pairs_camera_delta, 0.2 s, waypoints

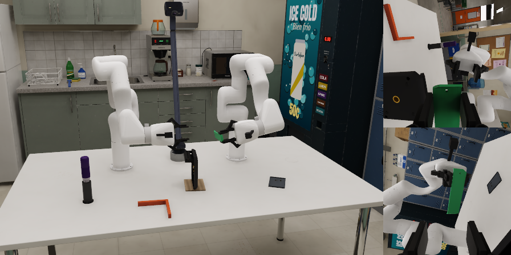R -37 26 1694, 98 -5 21, 5 100 3, 48. L 151 41 1702, -96 24 -15, -21 -96 -18, 32. Camera 785, 0 -96 -28

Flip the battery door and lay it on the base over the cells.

R: position x=+0 y=+0 z=+0 | L: position x=-44 y=-14 z=-13 rotation rx=-5.1 ry=-1.6 rz=+5.4 grip=-10
